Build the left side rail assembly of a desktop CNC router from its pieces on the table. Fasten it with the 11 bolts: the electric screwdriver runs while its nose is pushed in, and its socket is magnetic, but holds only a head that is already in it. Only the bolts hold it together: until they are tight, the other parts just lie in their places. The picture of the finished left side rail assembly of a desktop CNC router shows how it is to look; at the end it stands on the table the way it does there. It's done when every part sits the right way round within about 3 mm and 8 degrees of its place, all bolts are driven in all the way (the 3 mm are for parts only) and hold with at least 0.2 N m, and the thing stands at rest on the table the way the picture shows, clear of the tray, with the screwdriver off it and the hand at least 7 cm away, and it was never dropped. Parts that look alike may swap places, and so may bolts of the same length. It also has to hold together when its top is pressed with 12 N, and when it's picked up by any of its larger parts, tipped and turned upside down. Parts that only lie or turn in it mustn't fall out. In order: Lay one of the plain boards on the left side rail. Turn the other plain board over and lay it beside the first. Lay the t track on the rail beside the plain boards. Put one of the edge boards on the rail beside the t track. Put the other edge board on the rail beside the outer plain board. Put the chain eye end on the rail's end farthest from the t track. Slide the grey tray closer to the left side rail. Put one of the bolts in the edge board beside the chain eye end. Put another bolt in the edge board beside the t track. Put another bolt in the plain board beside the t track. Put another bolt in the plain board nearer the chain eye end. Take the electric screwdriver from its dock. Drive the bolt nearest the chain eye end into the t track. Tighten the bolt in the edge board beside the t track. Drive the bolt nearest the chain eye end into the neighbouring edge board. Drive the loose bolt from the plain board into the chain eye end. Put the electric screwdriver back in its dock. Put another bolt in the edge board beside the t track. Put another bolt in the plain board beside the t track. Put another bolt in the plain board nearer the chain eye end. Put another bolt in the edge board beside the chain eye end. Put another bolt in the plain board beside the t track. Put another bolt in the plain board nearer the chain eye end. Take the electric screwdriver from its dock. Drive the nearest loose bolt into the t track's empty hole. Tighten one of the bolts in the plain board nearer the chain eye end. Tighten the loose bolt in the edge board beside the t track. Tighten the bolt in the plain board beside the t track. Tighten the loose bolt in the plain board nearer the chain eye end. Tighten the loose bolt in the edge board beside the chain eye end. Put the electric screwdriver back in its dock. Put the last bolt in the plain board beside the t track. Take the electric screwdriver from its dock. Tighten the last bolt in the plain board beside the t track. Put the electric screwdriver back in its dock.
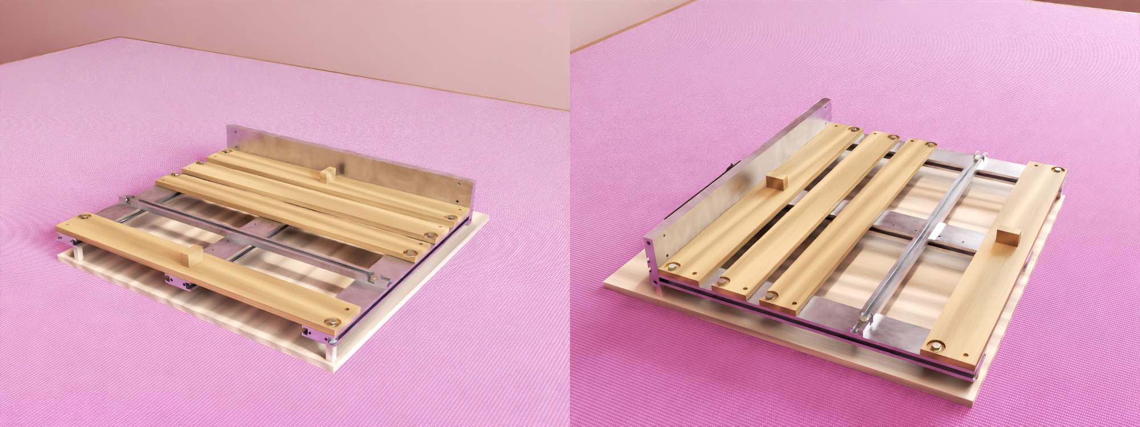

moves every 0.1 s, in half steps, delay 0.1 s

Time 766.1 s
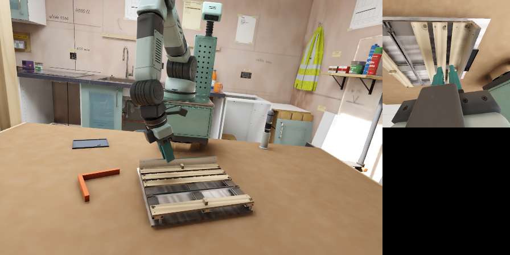C516 R492577419531593520447500585024e467450443

R598476533497478505500
R597476537495478506500
R597476543495478506500
R589476546495478506500
R589476550495478504500
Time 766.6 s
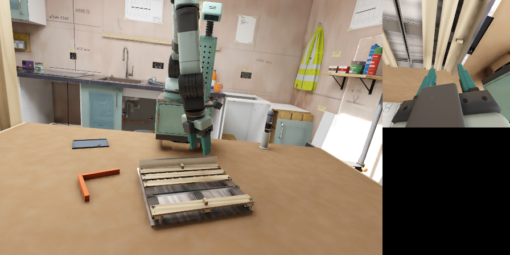C516 R518570430522595522431499572055e487441447

R588476555495478504500
R587474559495476504500
R584474562495476504500
R582474563495478504500
R581474565495476504500
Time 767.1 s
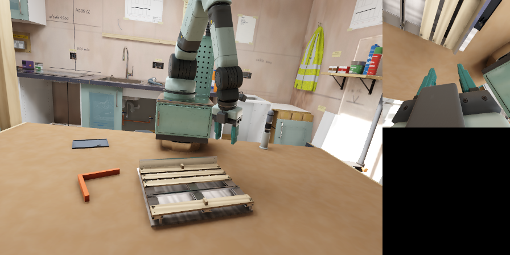C516 R541564445513597521417500555055e506434458

R579476566495476504500
R581474571494478502500
R575474575492478502500
R570476577492478502500
R566478578494478502500
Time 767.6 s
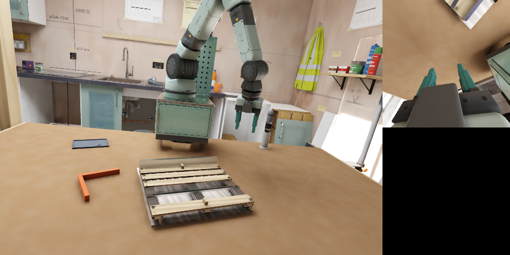C516 R562557464506598516407500536055e521429473

R565478581494478502500
R562478579494480502500
R561480582494480502500
R561482584494480502500
R561482588496480499500
